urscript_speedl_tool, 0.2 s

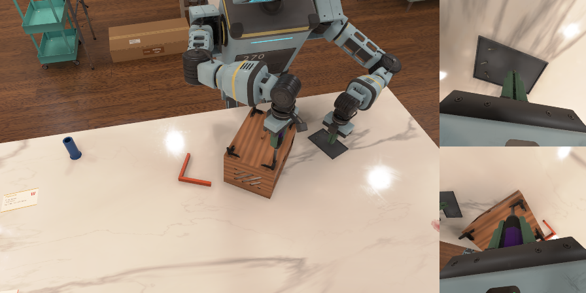R 181 802 705, 1 100 0, -70 1 -72, 29. L 466 1048 921, -2 100 1, 67 2 -74, 3. Base. Camera 1082, -1 76 65, 100 1 0

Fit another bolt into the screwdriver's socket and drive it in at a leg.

speedl(in_tool([0.000, 0.000, 0.000, 0.00, 0.00, 0.00]), a=5) # right
rq_move(254) # right
speedl(in_tool([-0.031, -0.060, -0.075, 0.44, -0.30, -0.81]), a=5) # left
rq_move(243) # left
set_base([0.000, 0.000, 0.00])
